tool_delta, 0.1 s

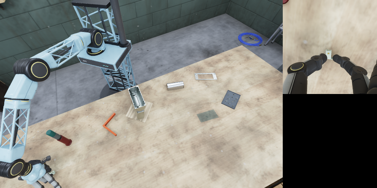R -667 922 78, 0 100 0, 62 0 -78, 14, tips 0 -20 175, 30 124 157, 0 18 178, -30 125 157. Base. Camera 970, -8 82 56, 100 10 0

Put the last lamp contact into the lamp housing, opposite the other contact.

R501499509501500501499t500499500i500500500m500500500r500500500 B500500500
